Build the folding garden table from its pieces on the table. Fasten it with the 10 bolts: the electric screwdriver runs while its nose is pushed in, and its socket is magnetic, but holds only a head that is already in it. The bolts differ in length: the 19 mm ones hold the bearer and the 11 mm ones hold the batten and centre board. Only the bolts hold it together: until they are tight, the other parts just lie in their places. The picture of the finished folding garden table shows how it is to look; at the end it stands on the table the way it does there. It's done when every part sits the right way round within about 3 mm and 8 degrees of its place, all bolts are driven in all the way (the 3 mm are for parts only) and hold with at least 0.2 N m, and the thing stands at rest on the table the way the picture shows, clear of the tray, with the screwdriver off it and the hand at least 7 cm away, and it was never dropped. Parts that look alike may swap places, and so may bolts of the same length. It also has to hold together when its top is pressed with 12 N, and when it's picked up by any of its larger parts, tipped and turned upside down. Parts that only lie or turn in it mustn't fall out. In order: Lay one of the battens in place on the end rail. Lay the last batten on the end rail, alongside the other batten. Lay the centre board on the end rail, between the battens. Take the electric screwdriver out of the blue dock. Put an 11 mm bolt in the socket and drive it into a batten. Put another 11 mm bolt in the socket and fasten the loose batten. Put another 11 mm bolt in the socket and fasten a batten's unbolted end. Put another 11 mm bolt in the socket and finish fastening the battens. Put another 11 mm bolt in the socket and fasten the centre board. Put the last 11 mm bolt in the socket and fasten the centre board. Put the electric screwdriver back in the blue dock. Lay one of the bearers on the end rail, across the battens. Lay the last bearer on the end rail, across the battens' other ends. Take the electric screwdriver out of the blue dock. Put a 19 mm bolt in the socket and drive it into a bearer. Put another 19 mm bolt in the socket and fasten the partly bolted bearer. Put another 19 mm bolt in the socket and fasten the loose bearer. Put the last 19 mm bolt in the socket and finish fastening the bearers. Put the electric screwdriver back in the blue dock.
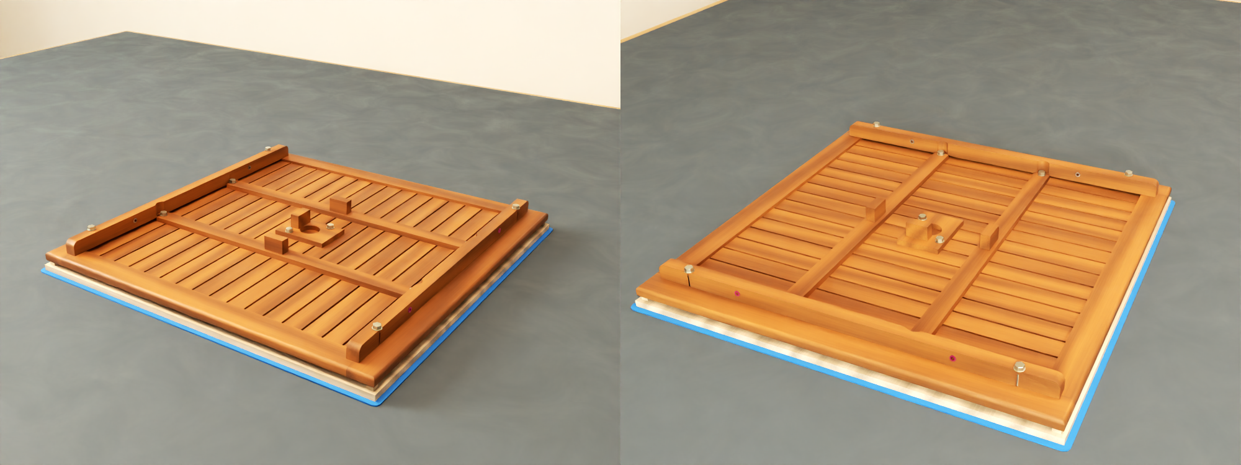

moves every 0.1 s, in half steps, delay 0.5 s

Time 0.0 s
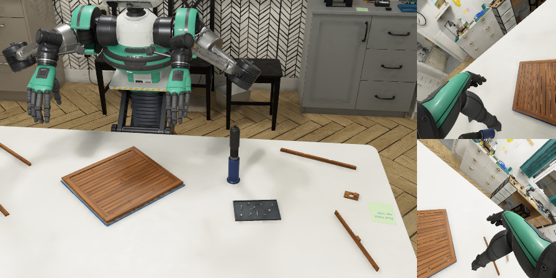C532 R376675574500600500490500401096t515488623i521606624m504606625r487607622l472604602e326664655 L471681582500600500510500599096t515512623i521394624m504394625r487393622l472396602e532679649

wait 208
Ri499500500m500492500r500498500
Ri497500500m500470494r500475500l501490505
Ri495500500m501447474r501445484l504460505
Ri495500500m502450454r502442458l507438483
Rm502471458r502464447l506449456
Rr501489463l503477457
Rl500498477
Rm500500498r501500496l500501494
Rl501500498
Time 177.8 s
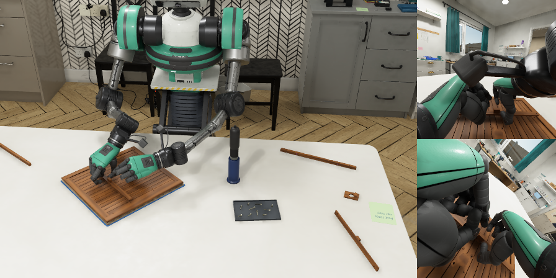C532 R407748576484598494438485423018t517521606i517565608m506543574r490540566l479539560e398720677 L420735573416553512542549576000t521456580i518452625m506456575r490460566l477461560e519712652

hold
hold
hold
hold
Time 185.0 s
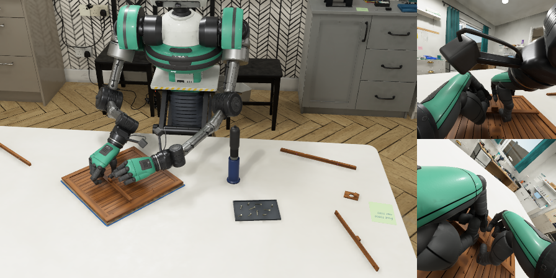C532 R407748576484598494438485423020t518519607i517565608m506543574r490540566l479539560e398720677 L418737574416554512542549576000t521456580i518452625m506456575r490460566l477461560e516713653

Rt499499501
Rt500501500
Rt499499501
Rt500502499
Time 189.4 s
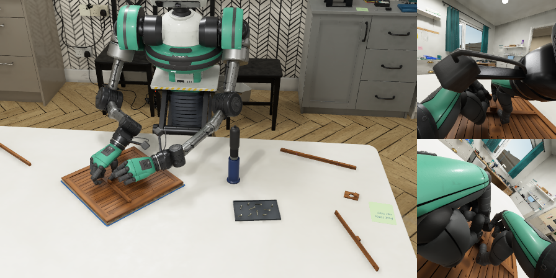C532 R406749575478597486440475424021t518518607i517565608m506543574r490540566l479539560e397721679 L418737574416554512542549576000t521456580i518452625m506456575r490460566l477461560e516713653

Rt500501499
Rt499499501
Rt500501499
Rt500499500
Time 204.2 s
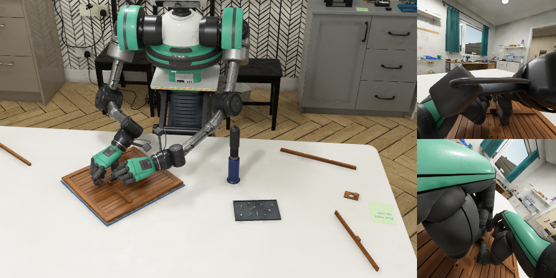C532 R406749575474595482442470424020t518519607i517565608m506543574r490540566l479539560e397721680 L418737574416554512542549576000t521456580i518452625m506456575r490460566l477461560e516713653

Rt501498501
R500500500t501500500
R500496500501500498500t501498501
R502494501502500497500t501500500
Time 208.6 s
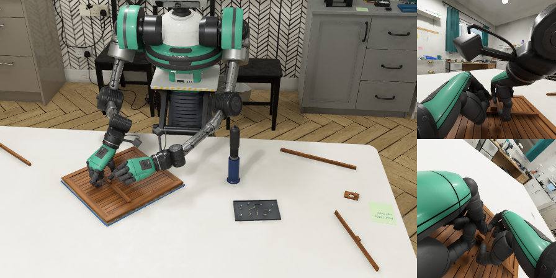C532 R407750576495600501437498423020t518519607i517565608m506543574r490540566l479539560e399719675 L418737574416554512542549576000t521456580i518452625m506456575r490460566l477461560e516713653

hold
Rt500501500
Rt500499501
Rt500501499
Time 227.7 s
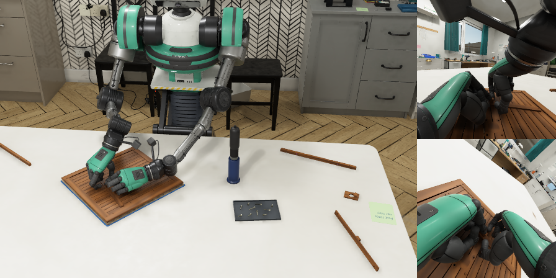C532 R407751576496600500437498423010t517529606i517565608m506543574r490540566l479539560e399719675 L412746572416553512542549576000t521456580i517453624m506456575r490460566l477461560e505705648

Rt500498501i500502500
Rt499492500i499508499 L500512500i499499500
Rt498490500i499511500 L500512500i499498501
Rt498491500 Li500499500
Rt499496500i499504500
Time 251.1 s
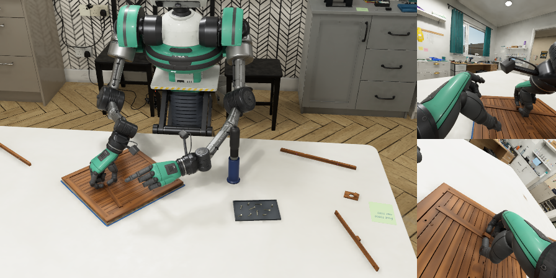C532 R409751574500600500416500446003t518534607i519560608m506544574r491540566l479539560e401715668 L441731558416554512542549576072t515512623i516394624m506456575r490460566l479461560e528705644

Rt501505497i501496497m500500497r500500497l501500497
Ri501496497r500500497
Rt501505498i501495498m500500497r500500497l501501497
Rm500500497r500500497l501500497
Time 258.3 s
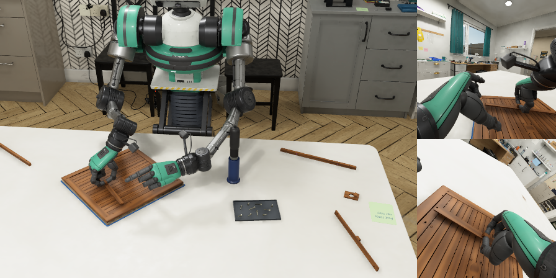C532 R409748574500600500416500445000t518535606i519554608m507545563r490543556l478542551e401714667 L441731558416554512542549576072t515512623i516394624m506456575r490460566l479461560e528705644

hold
hold
hold
hold
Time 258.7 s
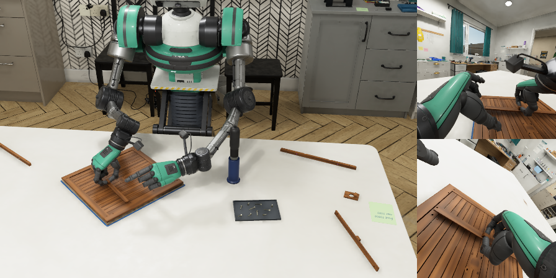C532 R411748575497600498421496439000t518535606i519554608m507545563r490543556l478542551e399716670 L441731558416554512542549576072t515512623i516394624m506456575r490460566l479461560e528705644

hold
hold
Rt501505498
hold
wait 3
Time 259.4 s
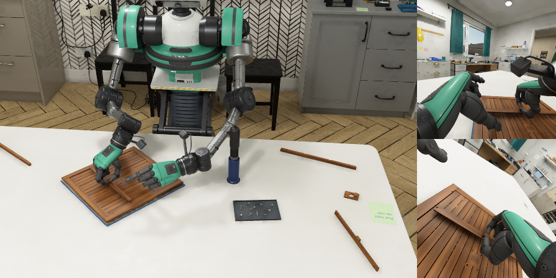C532 R411749576496600497423495436000t518535606i519554608m507545563r490543556l478542551e399717671 L441731558416554512542549576072t515512623i516394624m506456575r490460566l479461560e528705644

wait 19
R500500500500498500500
R502504501
hold
R499504502
R500502500
R500502500
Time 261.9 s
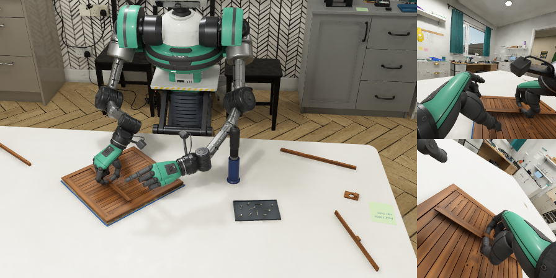C532 R411749576496600497423495436000t518535606i519554608m507545563r490543556l478542551e399717671 L441731558416554512542549576072t515512623i516394624m506456575r490460566l479461560e528705644

R500502500
hold
hold
R502500501
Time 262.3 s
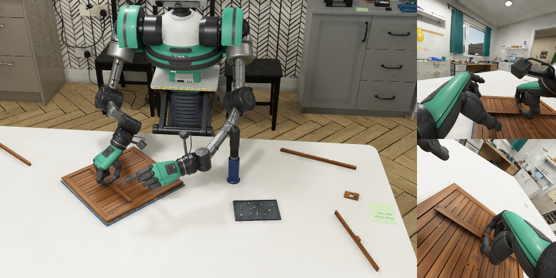C532 R411749576496600497424495435000t518535606i519554608m507545563r490543556l478542551e399717671 L441731558416554512542549576072t515512623i516394624m506456575r490460566l479461560e528705644

hold
hold
R500500500
hold
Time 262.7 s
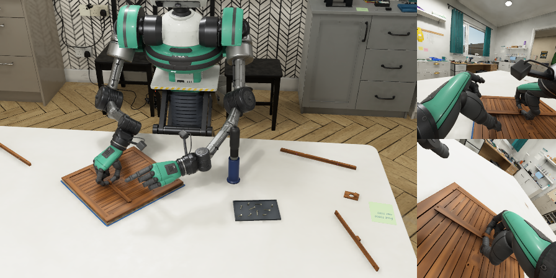C532 R411750576496600497424495435000t518535606i519554608m507545563r490543556l478542551e399717672 L441731558416554512542549576072t515512623i516394624m506456575r490460566l479461560e528705644

R498500499
hold
R498500499
R501500498
hold
R503500499499498502500
R503500502
R501500503500500500500
hold
R499502502
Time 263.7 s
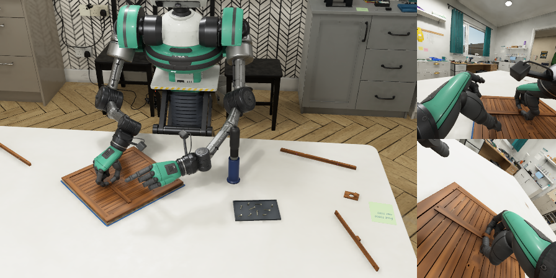C532 R411750576496600497424495435000t518535606i519554608m507545563r490543556l478542551e399717672 L441731558416554512542549576072t515512623i516394624m506456575r490460566l479461560e528705644

hold
hold
hold
hold
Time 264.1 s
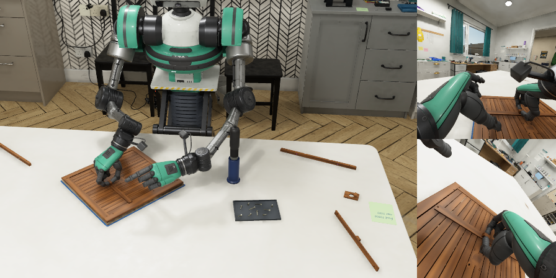C532 R412750576495600497424494435000t518535606i519554608m507545563r490543556l478542551e399717672 L441731558416554512542549576072t515512623i516394624m506456575r490460566l479461560e528705644

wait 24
Rt500502500i500498499
R500498500t500499500i500501500
hold
R500496500t500498500i500502500
R500496500t500493501i499509500m500499505r500498504l500498504
R500494500t500493500i499510500m500498507r500498506l500499504
R497486501t500496500i499507500m500499508l500499505
R497476501m500500506r500499505l500499505
R497464501m500500504r500499505
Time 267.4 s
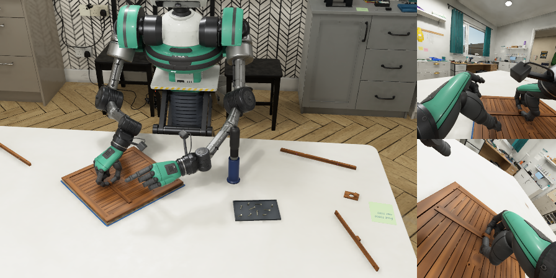C532 R411751576495600497424494435000t518535606i519555608m507545563r490543556l479542551e399717672 L441731558416554512542549576072t515512623i516394624m506456575r490460566l479461560e528705644

R501458503m500500503l500499503
R502460501t499500500
R502472501
R500484500
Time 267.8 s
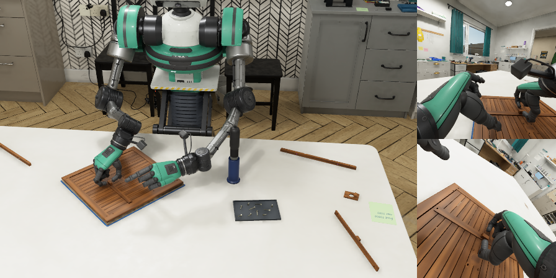C532 R411749576495600497424494435011t518528606i518565608m507543570r490541561l479540556e399717672 L441731558416554512542549576072t515512623i516394624m506456575r490460566l479461560e528705644

hold
hold
hold
hold
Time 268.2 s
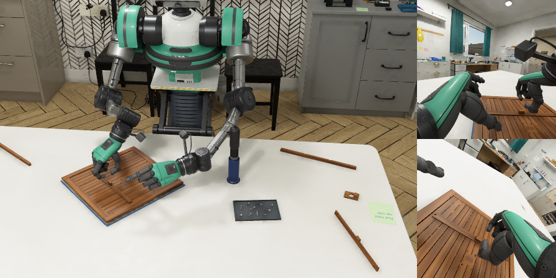C532 R411742576495600497424494435011t518528606i518565608m507543574r490540566l479539559e398716670 L441731558416554512542549576072t515512623i516394624m506456575r490460566l479461560e528705644

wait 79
R497494501500498500500 L497494501497500501500
R493482503499494502500 L491480503492502502500
R487462506496488502500 L485458509483502504500
R479438510494482501500e460490507 L476434518473502504500
R470420514494476501500 L470414524466500504500e522510510
R466410516493472503500 L465404528462502507500
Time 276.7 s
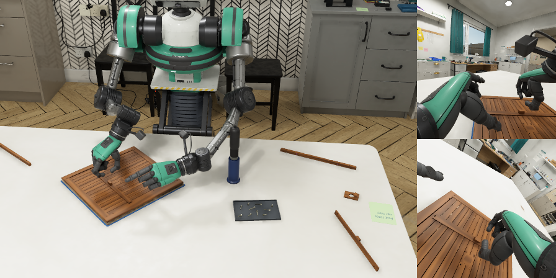C532 R411740576495600497424494435011t517528606i518565608m507543574r490540566l479539559e398715670 L441731558416554512542549576072t515512623i516394624m506456575r490460566l479461560e528705644

R465408518493470503500 L468404527461502506500
R463410517493468503500 L477408521462502504500
R460412517491468503500 L486412517462502499500e512492493
R460416517491468503500 L494416513462502497500
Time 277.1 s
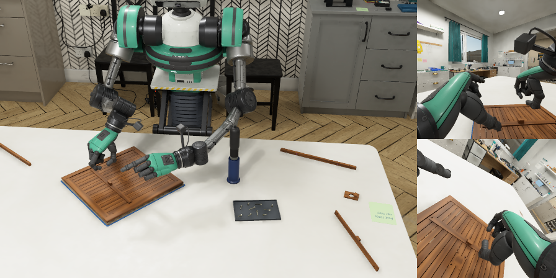C532 R408731577494600494431492428011t517528606i518565608m507543574r490540566l479539559e394715671 L437721560415553505542560568072t515512623i516394624m506456575r490460566l479461560e529706645

R460420517491468503500 L505424510465502492500
R460426517493466503500 L525438502468504487500
R459432519493466503500 L546454492473506480500
R458438518491466503500 L564472482479508474500
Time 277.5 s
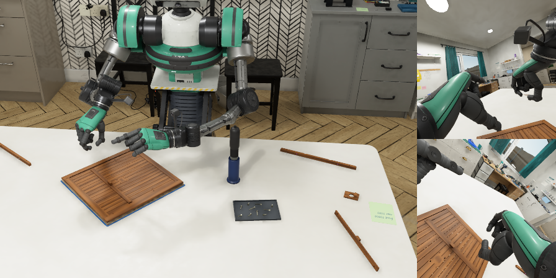C532 R401713580494599488448487416011t517528606i518565608m507543574r490540566l479539559e384711673 L432702565414551492541577549072t515512623i516394624m506456575r490460566l479461560e531707646

R459446516491468503500 L577488473486506470500e550450478
R461454516493468503500 L587504466495504468500
R467462514493472503500 L588512459501500465500
R476474511494480501500 L585520457508498465500
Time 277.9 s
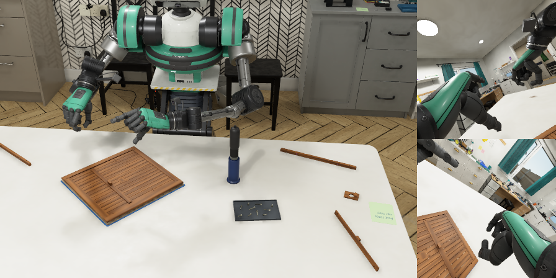C532 R394699583495598481466481408011t517528606i518565608m507543574r490540566l479539559e375707677 L433689566417553482546583531072t515512623i516394624m506456575r490460566l479461560e536703643

R486484507497488501500 L579522456512492467500
L571524453515488469500
L561522454517482470500
L553520455517480473500
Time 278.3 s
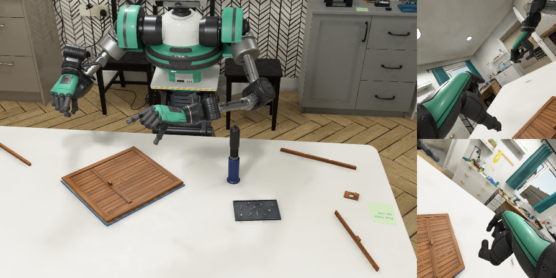C532 R385687587498597474491474404011t517528606i518565608m507543574r490540566l479539559e368703682 L451687560430568479565573520072t515512623i516394624m506456575r490460566l479461560e545694639

L541518462516480479500
L527510472511484486500
L515506484507490490500
R500498500 L507500493503494495500
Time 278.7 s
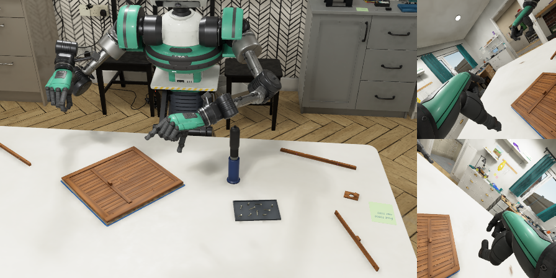C532 R382684588499596472499472404011t517528606i518565608m507543574r490540566l479539559e365702684 L466693551448584482578555530072t515512623i516394624m506456575r490460566l479461560e550685636

L501500498501498498500
L500498500
R500500500
hold
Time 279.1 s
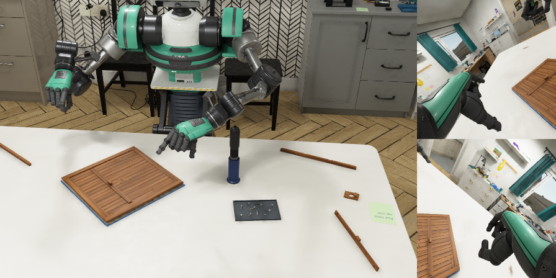C532 R382684588499596473499473404011t517528606i518565608m507543574r490540566l479539559e365702684 L474696544461591486579541545072t515512623i516394624m506456575r490460566l479461560e549679633

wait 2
B500501500
B500506500
B500514500
B500524500
B501534500
B501543500
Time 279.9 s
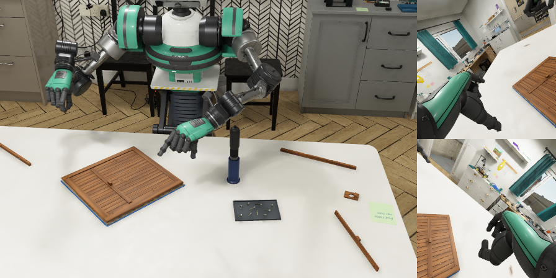C532 R382684588499596473499473404011t517528606i518565608m507543574r490540566l479539559e365702684 L475696543463592486579539546072t515512623i516394624m506456575r490460566l479461560e549678633

B501550500
B500556500
B501562500
B501567500
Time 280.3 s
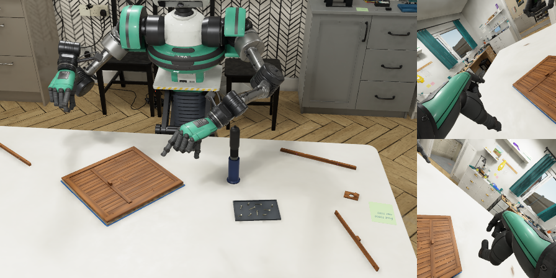C532 R386684587500596473498473404011t517528606i518565608m507543574r490540566l479539559e370702683 L479696543463592486580539546072t515512623i516394624m506456575r490460566l479461560e553678632

B501570500
B500571499
B501570499
B501569500
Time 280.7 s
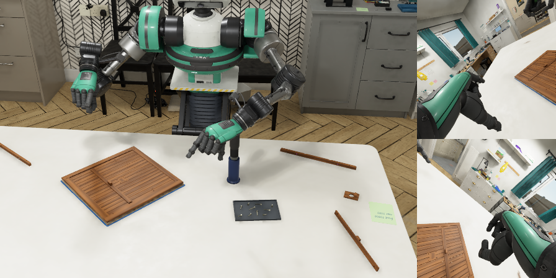C532 R406684585499596473499473404011t517528606i518565608m507543574r490540566l479539559e390702681 L499696540463592486579539546072t515512623i516394624m506456575r490460566l479461560e573678630

B501566500
B500562500
B501556500
B501550500
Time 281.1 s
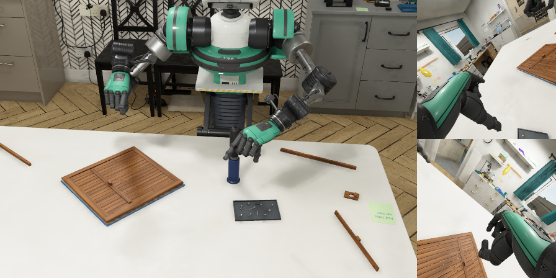C532 R434684582499596473498473404011t517528606i518565608m507543574r490540566l479539559e417702678 L527696537463592486579539546072t515512623i516394624m506456575r490460566l479461560e600678627

B501542500
B500534500
B500524500
B500515500
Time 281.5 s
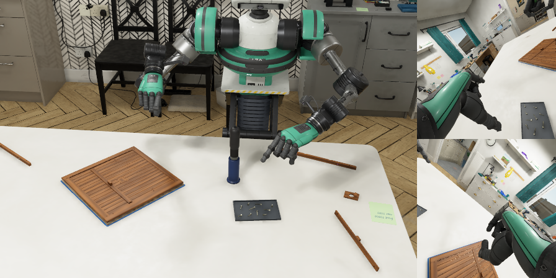C532 R460684579499596473498473404011t517528606i518565608m507543574r490540566l479539559e443702675 L553696535463592486579539546072t515512623i516394624m506456575r490460566l479461560e626678624

hold
hold
hold
hold
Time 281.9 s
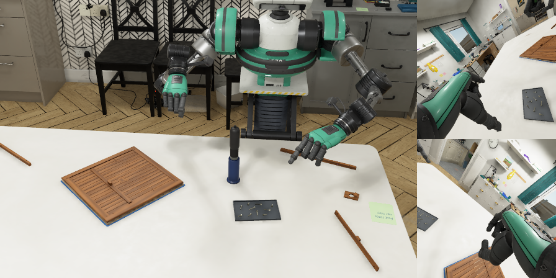C532 R478684577499596473498473404011t517528606i518565608m507543574r490540566l479539559e461702673 L571696533462592486579540546072t515512623i516394624m506456575r490460566l479461560e644678622

hold
hold
hold
hold
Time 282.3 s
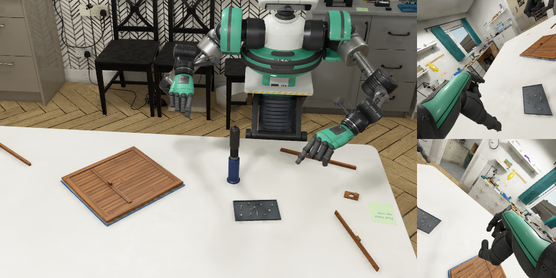C532 R482684577499596473498473404011t517528606i518565608m507543574r490540566l479539559e465702673 L574696532463592486579539546072t515512623i516394624m506456575r490460566l479461560e648678622

hold
hold
hold
hold
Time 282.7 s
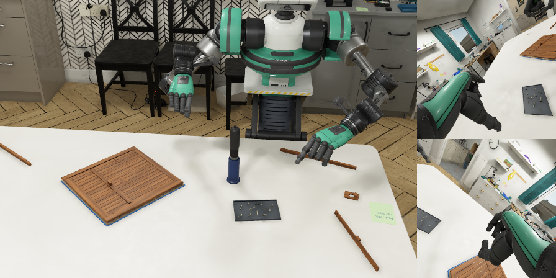C532 R482684577499596473498473404011t517528606i518565608m507543574r490540566l479539559e465702673 L574696532463592486579539546072t515512623i516394624m506456575r490460566l479461560e648678622

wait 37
Lt500495501i500501500
L504504498497502501500t500488502i499506502
L512514493493506500500t500485501i499511502
L525528490487512499500t500487496i500515499
L540542490479516499500t500490491i500511497
L550550499473518501500t500488483i500509490
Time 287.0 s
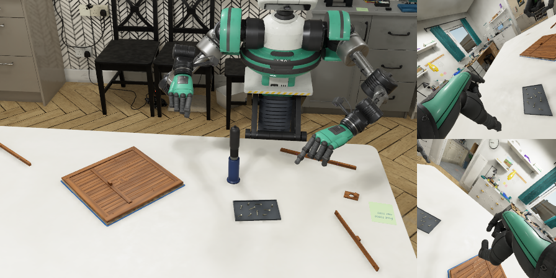C532 R481684577499596473498473404011t517528606i518565608m507543574r490540566l479539559e465702673 L574696532463592486579539546072t515512623i516394624m506456575r490460566l479461560e648678622

L560552510468518501500t501491486i501510484
L566552516466514497500t501489491i501511486
L570552517468508491500t501489497i501510492
L564554508473500483500t501489499i501510498
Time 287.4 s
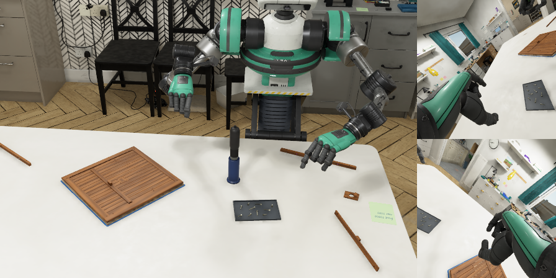C532 R481684577499596473498473404011t517528606i518565608m507543574r490540566l479539559e465702673 L577700531462591482582542539046t515494623i515410625m506456575r490460566l479461560e647679622

L555554495476496475500t501491500i502511500
L545552482482492469500i501505500
L537548472487490465500i500505500
L531544463491490463500t500504500i500501500e494480484
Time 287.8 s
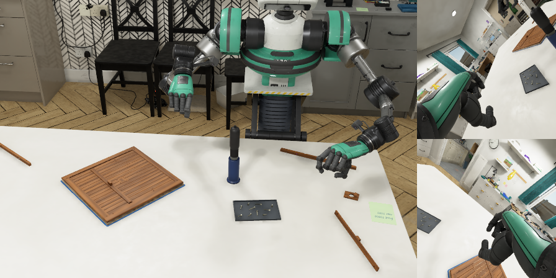C532 R481684577499596473498473404011t517528606i518565608m507543574r490540566l479539559e465702673 L589710532461586467586547520026t517481607i516423608m506456575r490460566l479461560e653687628

L524542459492490461500t499499498i501508497m500500498r500500498l500500498
L520542458493490462500t501489494i503516492m500500497r500500497l500500497
L515542462494490465500t502481491i504520489m500500497r500500497
L512546470496492473500t500503502i499494504m500501500r500500499l500500499
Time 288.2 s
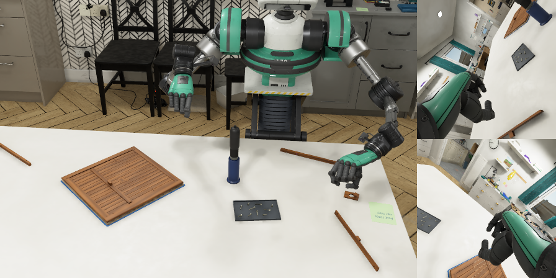C532 R481684577499596473498473404011t517528606i518565608m507543574r490540566l479539559e465702673 L601721530477585453593534517010t518470607i518434608m506456574r490460566l479461560e660691633

L508550481496494483500t499507503i497488507m500500502r500500502l500500502
L504544491498498492500t499507503l500500502
L502534497t500502502i499496501m500500502r500500502
L498518499r500500501l500500501
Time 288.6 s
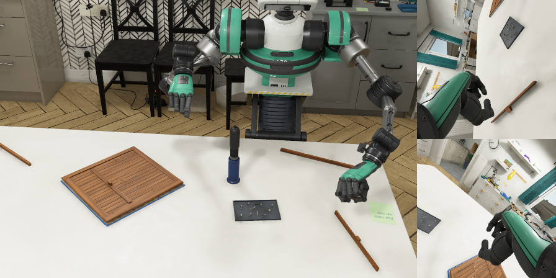C532 R481684577499596473498473404011t517528606i518565608m507543574r490540566l479539559e464702673 L606729522500585448597513521004t517468605i519443604m506456573r490460564l479461558e656688629

hold
hold
hold
hold
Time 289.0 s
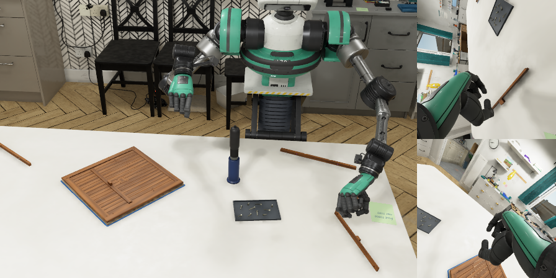C532 R481684577499596473498473404011t517528606i518565608m507543574r490540566l479539559e464702673 L609738518513583446597500525006t517468605i518438608m507456573r490460565l479461559e650688626

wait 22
L500502500
L500508500
L500516500
L500530500
L501540498
L500544500
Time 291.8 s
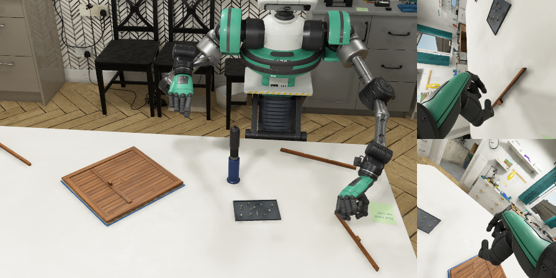C532 R481684577499596473498473404011t517528606i518565608m507543574r490540566l479539559e465702673 L609741518513583446597500524007t518469607i518437608m507457574r490460566l479461560e649688626

L500536500498500499500
L499530502
L499522502
L502516501
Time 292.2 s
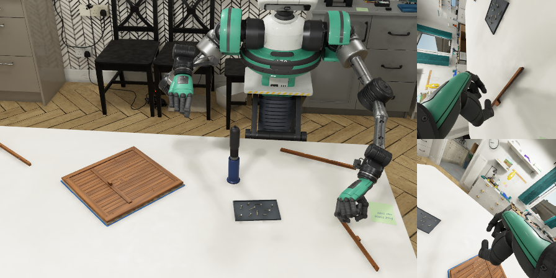C532 R481684577499596473498473404011t517528606i518565608m507543574r490540566l479539559e464702673 L608743518513583446597500524007t518469607i518437608m507457574r490460566l479461560e647689626

L501508498
hold
L500500500
Lt500499500i500501500
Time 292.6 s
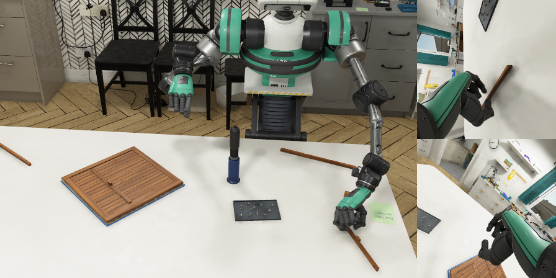C532 R481684577499596473498473404011t517528606i518565608m507543574r490540566l479539559e465702673 L609752517514583446597500524007t518469607i518437608m507457574r490460566l479461560e643691626

Lt500495500i501505500
hold
Li501505500
Li500505500
